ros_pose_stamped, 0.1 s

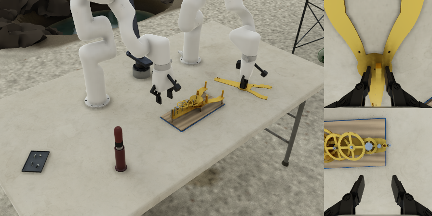R 358 -144 106, 12 0 -99, 0 -100 0, 60. L 453 344 30, 0 1 -100, 39 -92 -1, 30. Camera 1324 -1012 1020, -60 53 -60, 65 76 2
right_pose: {position: {x: 0.3583, y: -0.1443, z: 0.1057}, orientation: {x: 0.998, y: 0.000, z: 0.059, w: 0.000}}
right_gripper: {position: 0.0595}
left_pose: {position: {x: 0.4531, y: 0.3442, z: 0.0300}, orientation: {x: -0.980, y: -0.199, z: 0.001, w: 0.003}}
left_gripper: {position: 0.0296}

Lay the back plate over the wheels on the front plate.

left_gripper: {position: 0.0000}
